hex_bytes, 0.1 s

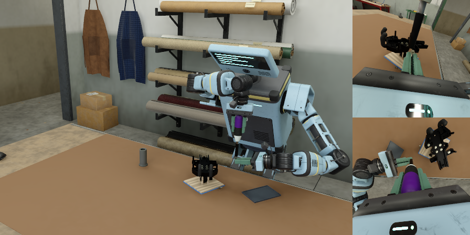R 284 529 1445, -1 100 -2, -95 0 31, 34. L 293 683 1446, -91 18 38, 39 0 92, 4. Base. Camera 822, 0 31 95, 100 -2 0

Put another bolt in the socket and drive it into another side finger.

7D9803819800800800FF6800800800800800800FF3800800800
